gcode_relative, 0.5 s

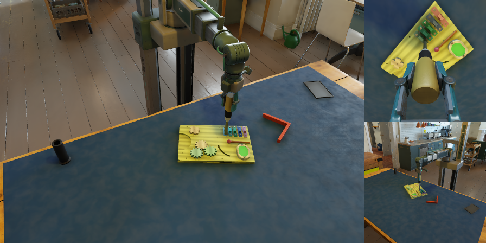R 647 -63 190, 0 2 -100, 95 31 0, 34. Base. Camera 1320 -602 872, -66 33 -67, 45 90 0

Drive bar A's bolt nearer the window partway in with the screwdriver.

G91 G1 X0.4 Y-0.1 Z4.1 A0.0 B0.0 C0.3 S24.5
